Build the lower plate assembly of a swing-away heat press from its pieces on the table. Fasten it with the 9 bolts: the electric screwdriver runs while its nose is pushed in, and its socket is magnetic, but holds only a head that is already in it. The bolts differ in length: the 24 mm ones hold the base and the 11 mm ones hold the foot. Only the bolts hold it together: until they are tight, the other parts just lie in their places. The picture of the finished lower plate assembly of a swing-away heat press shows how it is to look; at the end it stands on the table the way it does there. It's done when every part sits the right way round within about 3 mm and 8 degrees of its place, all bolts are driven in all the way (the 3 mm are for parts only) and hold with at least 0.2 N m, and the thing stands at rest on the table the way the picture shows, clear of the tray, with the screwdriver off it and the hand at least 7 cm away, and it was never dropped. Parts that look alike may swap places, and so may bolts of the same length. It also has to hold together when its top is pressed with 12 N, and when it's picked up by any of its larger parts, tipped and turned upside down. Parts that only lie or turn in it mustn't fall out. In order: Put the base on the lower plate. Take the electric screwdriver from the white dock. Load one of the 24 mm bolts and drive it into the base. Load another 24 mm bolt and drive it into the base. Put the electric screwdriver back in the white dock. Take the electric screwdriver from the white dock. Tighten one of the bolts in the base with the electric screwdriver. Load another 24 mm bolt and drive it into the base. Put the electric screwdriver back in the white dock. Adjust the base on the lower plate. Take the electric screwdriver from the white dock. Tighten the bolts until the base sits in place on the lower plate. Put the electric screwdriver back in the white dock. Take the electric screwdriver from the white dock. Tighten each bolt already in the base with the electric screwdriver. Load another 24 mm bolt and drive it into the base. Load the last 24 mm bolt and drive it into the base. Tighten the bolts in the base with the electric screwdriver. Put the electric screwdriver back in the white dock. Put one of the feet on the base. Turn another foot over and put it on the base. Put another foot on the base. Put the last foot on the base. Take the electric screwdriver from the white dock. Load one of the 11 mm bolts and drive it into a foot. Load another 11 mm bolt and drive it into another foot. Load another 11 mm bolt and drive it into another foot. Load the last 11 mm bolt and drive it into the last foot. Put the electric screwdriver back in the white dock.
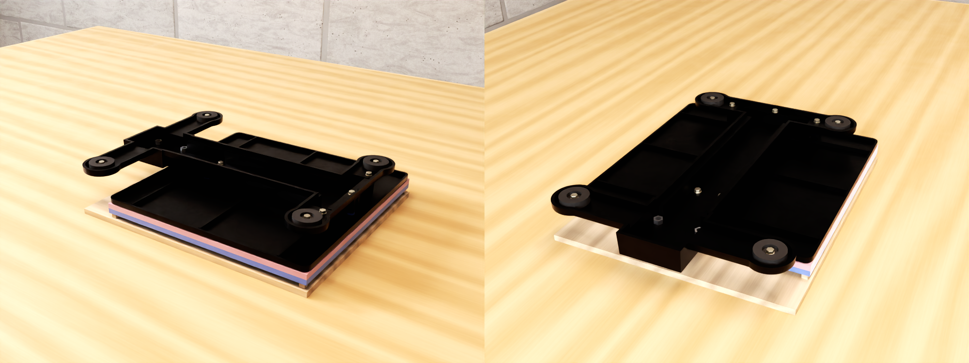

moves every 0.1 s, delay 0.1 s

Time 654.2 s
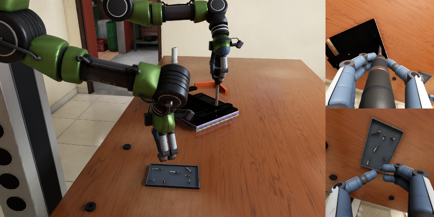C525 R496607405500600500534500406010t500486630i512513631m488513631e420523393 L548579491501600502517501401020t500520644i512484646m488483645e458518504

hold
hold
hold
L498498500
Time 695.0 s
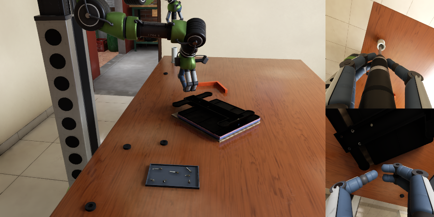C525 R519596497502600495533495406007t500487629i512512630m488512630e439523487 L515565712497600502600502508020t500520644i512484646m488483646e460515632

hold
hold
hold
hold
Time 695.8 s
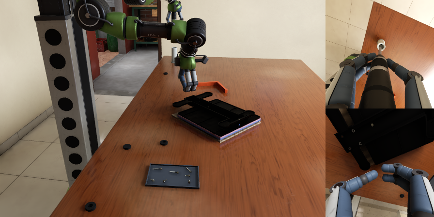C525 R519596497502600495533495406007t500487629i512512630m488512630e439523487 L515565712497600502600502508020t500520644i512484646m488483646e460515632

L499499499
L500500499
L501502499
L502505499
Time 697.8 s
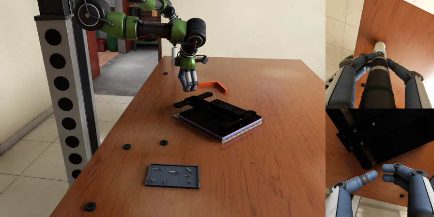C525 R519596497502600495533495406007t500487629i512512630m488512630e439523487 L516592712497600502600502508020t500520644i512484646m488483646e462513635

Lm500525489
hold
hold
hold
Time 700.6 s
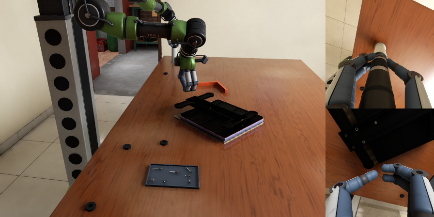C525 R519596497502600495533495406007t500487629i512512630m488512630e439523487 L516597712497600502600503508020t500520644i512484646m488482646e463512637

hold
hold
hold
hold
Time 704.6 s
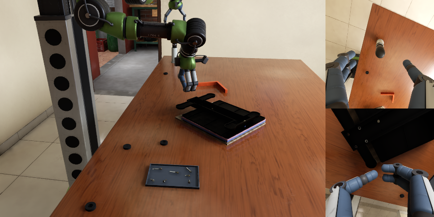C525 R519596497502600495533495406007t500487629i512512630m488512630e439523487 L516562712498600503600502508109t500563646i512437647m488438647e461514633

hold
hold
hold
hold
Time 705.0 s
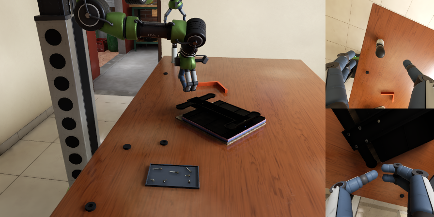C525 R519596497502600495533495406007t500487629i512512630m488512630e439523487 L516561712497600502600502508109t500563646i512437647m488437647e461514633

hold
hold
hold
hold
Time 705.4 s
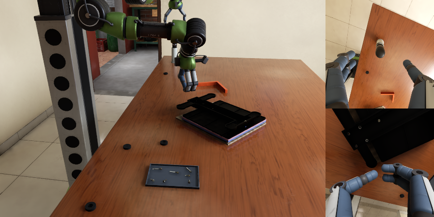C525 R519596497502600495533495406007t500487629i512512630m488512630e439523487 L516562712497600502600502508109t500563646i512437647m488437647e461514633

hold
hold
hold
hold
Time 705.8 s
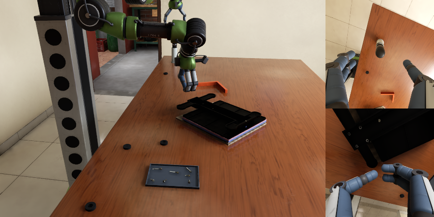C525 R519596497502600495533495406007t500487629i512512630m488512630e439523487 L516562712497600502600502508109t500563646i512437647m488437647e461514633

hold
hold
hold
hold
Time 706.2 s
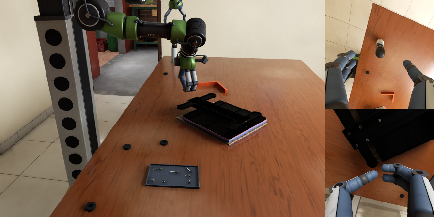C525 R519596497502600495533495406007t500487629i512512630m488512630e439523487 L516562712497600502600502508109t500563646i512437647m488437647e461514633

hold
hold
hold
hold
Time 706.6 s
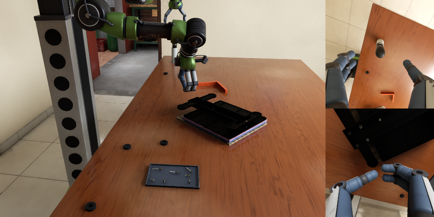C525 R519596497502600495533495406007t500487629i512512630m488512630e439523487 L516562712497600502600502508109t500563646i512437647m488437647e461514633

hold
hold
hold
hold
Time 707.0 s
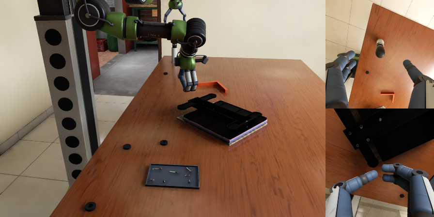C525 R519596497502600495533495406007t500487629i512512630m488512630e439523487 L516562712497600502600502508109t500563646i512437647m488437647e461514633

hold
hold
hold
hold
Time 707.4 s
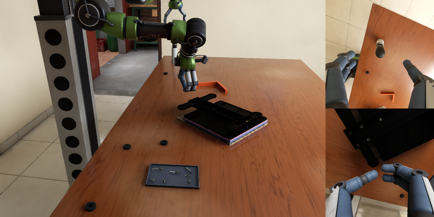C525 R519596497502600495533495406007t500487629i512512630m488512630e439523487 L516562712497600502600502508109t500563646i512437647m488437647e461514633

hold
hold
hold
hold
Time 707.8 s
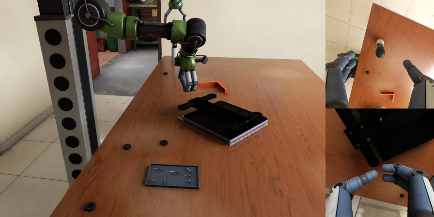C525 R519596497502600495533495406007t500487629i512512630m488512630e439523487 L516562712497600502600502508109t500563646i512437647m488437647e461514633

hold
hold
hold
hold
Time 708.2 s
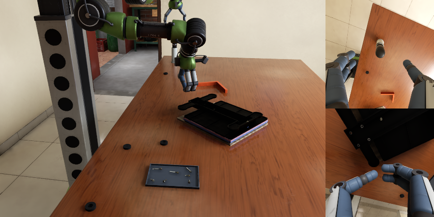C525 R519596497502600495533495406007t500487629i512512630m488512630e439523487 L516562712497600502600502508109t500563646i512437647m488437647e461514633

hold
hold
hold
hold
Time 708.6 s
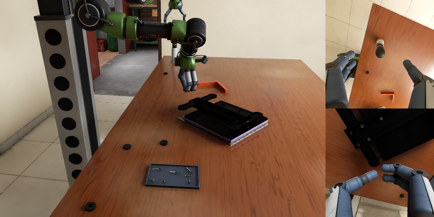C525 R519596497502600495533495406007t500487629i512512630m488512630e439523487 L516562712497600502600502508109t500563646i512437647m488437647e461514633

hold
hold
hold
hold
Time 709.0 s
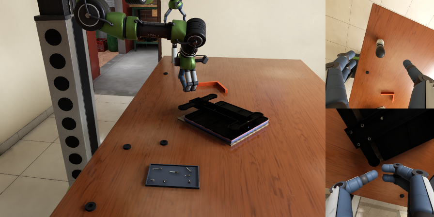C525 R519596497502600495533495406007t500487629i512512630m488512630e439523487 L516562712497600502600502508109t500563646i512437647m488437647e461514633

hold
hold
hold
hold
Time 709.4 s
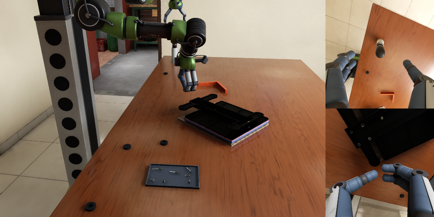C525 R519596497502600495533495406007t500487629i512512630m488512630e439523487 L516562712497600502600502508109t500563646i512437647m488437647e461514633

hold
hold
hold
hold
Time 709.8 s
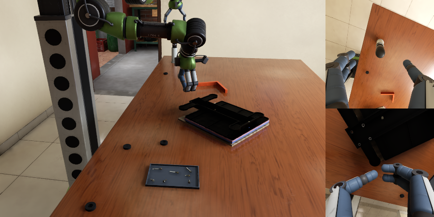C525 R519596497502600495533495406007t500487629i512512630m488512630e439523487 L516562712497600502600502508109t500563646i512437647m488437647e461514633

hold
hold
hold
hold
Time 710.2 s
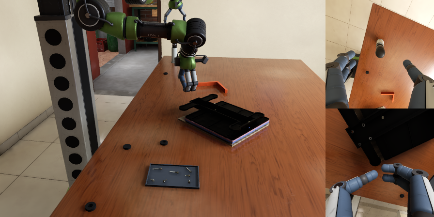C525 R519596497502600495533495406007t500487629i512512630m488512630e439523487 L516562712497600502600502508109t500563646i512437647m488437647e461514633

hold
hold
hold
hold
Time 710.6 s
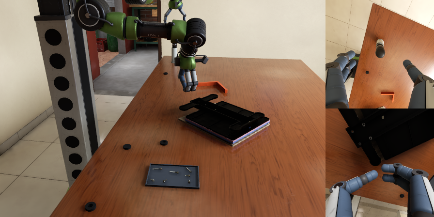C525 R519596497502600495533495406007t500487629i512512630m488512630e439523487 L516562712497600502600502508109t500563646i512437647m488437647e461514633

hold
hold
hold
hold
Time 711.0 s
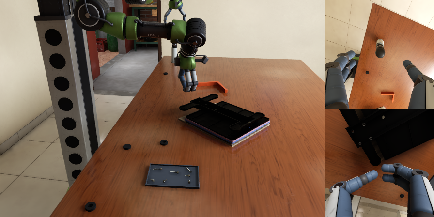C525 R519596497502600495533495406007t500487629i512512630m488512630e439523487 L516562712497600502600502508109t500563646i512437647m488437647e461514633

hold
hold
hold
hold
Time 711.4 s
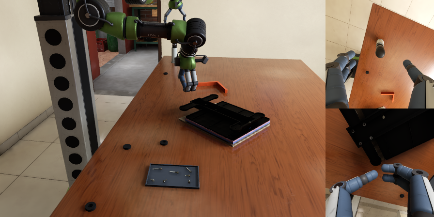C525 R519596497502600495533495406007t500487629i512512630m488512630e439523487 L516562712497600502600502508109t500563646i512437647m488437647e461514633

hold
hold
hold
hold
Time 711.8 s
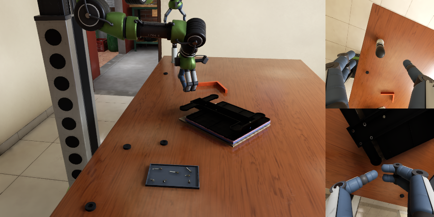C525 R519596497502600495533495406007t500487629i512512630m488512630e439523487 L516562712497600502600502508109t500563646i512437647m488437647e461514633

hold
hold
hold
hold
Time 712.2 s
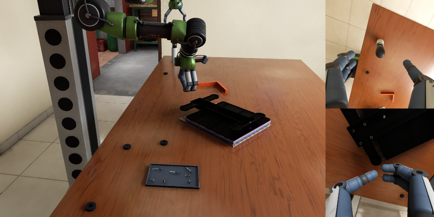C525 R519596497502600495533495406007t500487629i512512630m488512630e439523487 L516562712497600502600502508109t500563646i512437647m488437647e461514633

hold
hold
hold
hold
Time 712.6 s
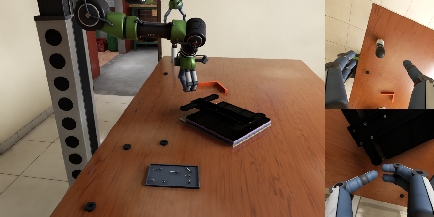C525 R519596497502600495533495406007t500487629i512512630m488512630e439523487 L516562712497600502600502508109t500563646i512437647m488437647e461514633

hold
hold
hold
hold
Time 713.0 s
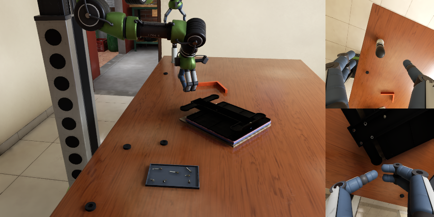C525 R519596497502600495533495406007t500487629i512512630m488512630e439523487 L516562712497600502600502508109t500563646i512437647m488437647e461514633

hold
hold
hold
hold
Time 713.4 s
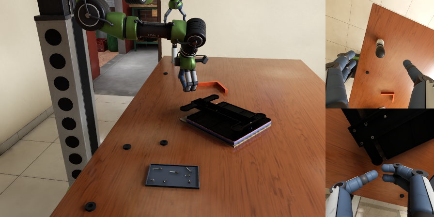C525 R519596497502600495533495406007t500487629i512512630m488512630e439523487 L516562712497600502600502508109t500563646i512437647m488437647e461514633

Rt500501500i500499500m500499500
R499501499t500507496i500495497m500495497
R499504499t500513491i500489494m500489494
R499506499t500518486i500485491m500485491
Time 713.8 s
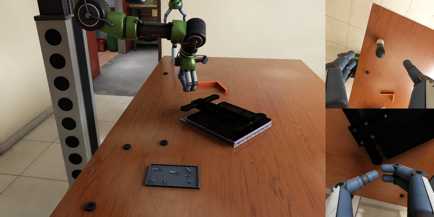C525 R519596497502600495533495406000t500494625i512507628m488507628e439523487 L516562712497600502600502508109t500563646i512437647m488437647e461514633

R499507499t500514490i500488493m500488493
R499507499t500510495i500490496m500490496
R499507499
R499508499t500509495i500490496m500490496
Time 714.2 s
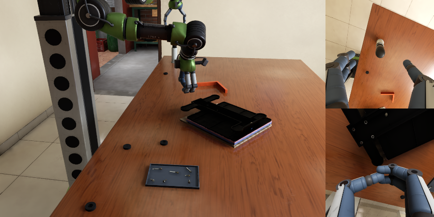C525 R519598497502600495533495406000t500500622i512502627m488502627e440523487 L516562712497600502600502508109t500563646i512437647m488437647e461514633

R499508499t500511493i500489494m500489494
R499508499m500489494
R499508499t500512492i500489494
R499508500
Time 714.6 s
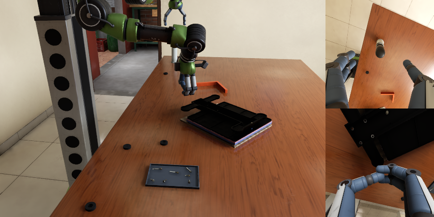C525 R519601497502600495533495406000t500500623i512501627m488501627e441523487 L516562712497600502600502508109t500563646i512437647m488437647e461514633

R499508500i500488493m500489493
R499507500t500509494i500490495m500490495
R499507499t500508495i500492495m500492495
R499508499t500506497i500493497m500493497
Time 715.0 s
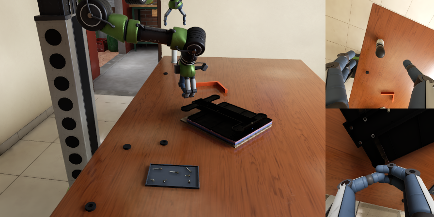C525 R519603497502600495533495406000t500500624i512501628m488501628e441523486 L516562712497600502600502508109t500563646i512437647m488437647e461514633

R499508499t500505499i500495498m500495498
R500507499t500504499i500496498m500496498
R500507499t500500501i500499499m500499499
R500507500t500495504i500502501m500502501
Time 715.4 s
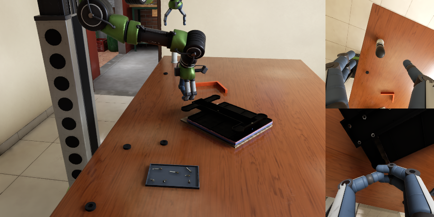C525 R519606497502600495533495406000t500499626i512502630m488502630e442523486 L516562712497600502600502508109t500563646i512437647m488437647e461514633

R499507500t500497502i500501500m500501500
R499507500t500501499i500497498m500497498
R499508499t500503498i500496497m500495497
R499508499t500504497i500495496m500494496
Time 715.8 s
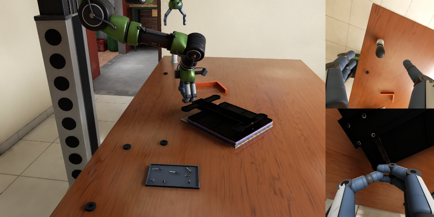C525 R519608497502600495533495406000t500498626i512503630m488503630e443523486 L516562712497600502600502508109t500563646i512437647m488437647e461514633

R499508499t500503498i500496497m500496497
R498508499t500503499
R499507499t500504498i500495497m500495497
R499507499
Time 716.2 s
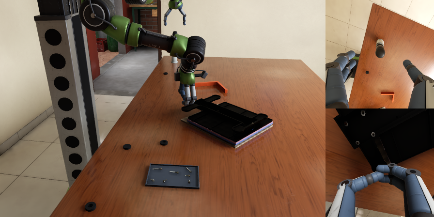C525 R519611497502600495533495406000t500499626i512502630m488502630e444523486 L516562712497600502600502508109t500563646i512437647m488437647e461514633

R499507499t500502499i500496498m500496498
R499507500t500502500i500497498m500497498
R499506500t500501500
R499506500t500500501i500498499m500498499
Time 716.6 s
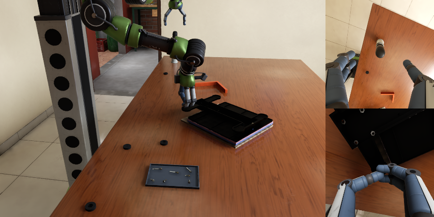C525 R519613497502600495533495406000t500499626i512502630m488502630e444523486 L516562712497600502600502508109t500563646i512437647m488437647e461514633

R499506499
R499506499
R500505499t500498501i500500499m500500499
R500505499t500498502
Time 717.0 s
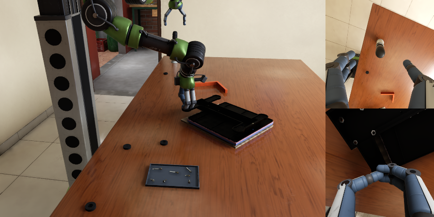C525 R519615497502600495533495406000t500498627i512503630m488503631e445523486 L516562712497600502600502508109t500563646i512437647m488437647e461514633

R500505499t500500501i500499499m500499499
R499506499t500505496i500495497m500495497
Rt500506495
R498506499t500503498i500498499m500498500
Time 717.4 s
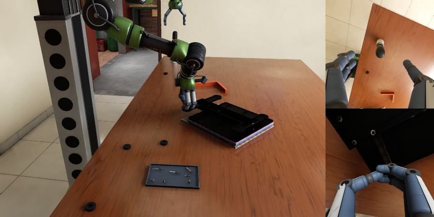C525 R519616497502600495533495406000t500500626i512500628m488499626e446523486 L516562712497600502600502508109t500563646i512437647m488437647e461514633

R499500499t500499502i500501501m500502503
Rt500496503i500504502m500505504
Rt500494503i500504502m500506504
Rt500495503
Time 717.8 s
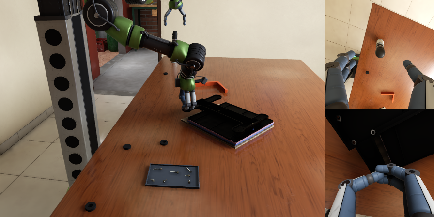C525 R520616497502600495533495406000t500499627i512502629m488500628e446523486 L516562712497600502600502508109t500563646i512437647m488437647e461514633

Rt500501500i500499500m500501502
Rt500508495i500494496m500496498
Rt500505496i500495497m500497499
Rt500496502i500502501m500504502
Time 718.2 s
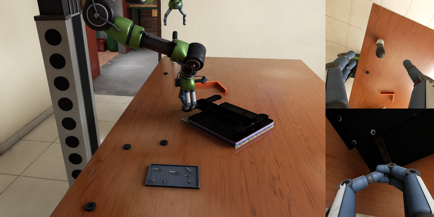C525 R519616497502600495533495406000t500500626i512501629m488500627e446523486 L516561712497600502600502508109t500563646i512437647m488437647e461514633

Rt500495503m500504503
Rt500500501i500499500m500501502
Rt500506496i500495497m500497499
Rt500504498i500496498m500498500
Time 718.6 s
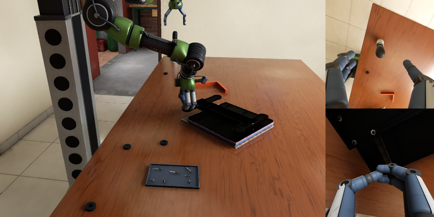C525 R519616497502600495533495406000t500499627i512502630m488500628e446523486 L516562712497600502600502508109t500563646i512437647m488437647e461514633

R498500500t500496502i500502501m500504502
hold
hold
Rt500505497i500496497m500498499
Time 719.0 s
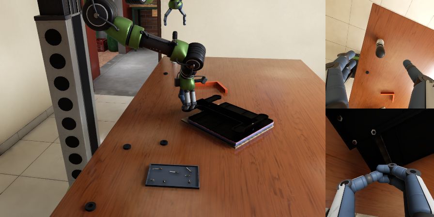C525 R519616497502600495533495406000t500497628i512503630m488501628e446523486 L516562712497600502600502508109t500563646i512437647m488437647e461514633

Rt500507495i500494496m500496498
Rt500505497i500495497m500497499
Rt500500501i500499499m500500501
Rt500499501i500500499m500501501
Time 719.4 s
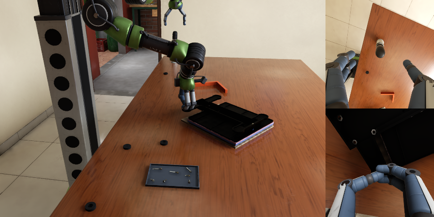C525 R519616497502600495533495406000t500499627i512502629m488500628e446523486 L516561712497600502600502508109t500563646i512437647m488437647e461514633

Rt500498501i500501500m500502502
hold
Rt500503498i500497498m500499500
Rt500505497i500495497m500497499
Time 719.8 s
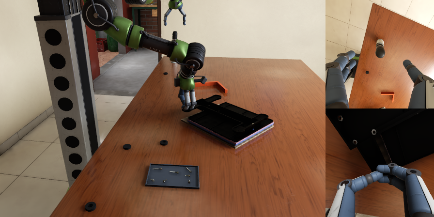C525 R519616497502600495533495406000t500498627i512503630m488501628e446523486 L516562712497600502600502508109t500563646i512437647m488437647e461514633

hold
Rt500500501i500499499m500500501
Rt500497502i500501501m500502502
Rm500503502
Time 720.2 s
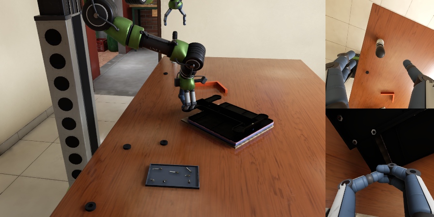C525 R519616497502600495533495406000t500498628i512503630m488501629e446523486 L516562712497600502600502508109t500563646i512437647m488437647e461514633

hold
Rt500501500i500499499m500501501
Rt500502499i500498498m500499500
Rt500501499m500500501
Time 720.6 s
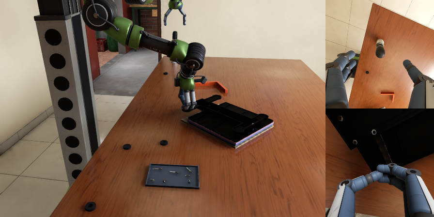C525 R519616497502600495533495406000t500498628i512503630m488501629e446523486 L516562712497600502600502508109t500563646i512437647m488437647e461514633

Rt500499500i500499499m500501501
R499498499
R500495499t500502499i500497499m500499500
R500490499t500504498i500496498m500498499
